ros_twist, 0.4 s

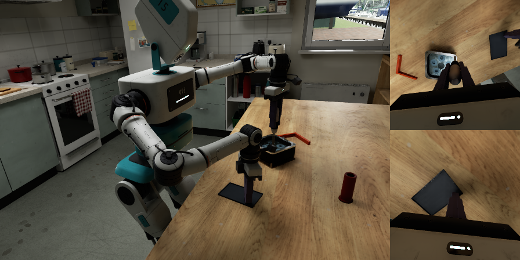R 473 -117 25, 0 0 -100, 57 -82 0, 0. L 491 179 217, 0 -1 -100, -26 -97 1, 29. Base. Camera 707 -909 650, -45 80 -39, 88 47 -5

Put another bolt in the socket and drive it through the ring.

right_twist: {linear: {x: 0.009, y: 0.017, z: -0.012}, angular: {x: 0.01, y: 0.00, z: 0.00}}
right_gripper: {position: 0.000}
left_twist: {linear: {x: -0.001, y: -0.002, z: -0.016}, angular: {x: 0.00, y: 0.00, z: 0.00}}
left_gripper: {position: 0.000}
cmd_vel: {linear: {x: 0.000, y: 0.000}, angular: {z: 0.000}}
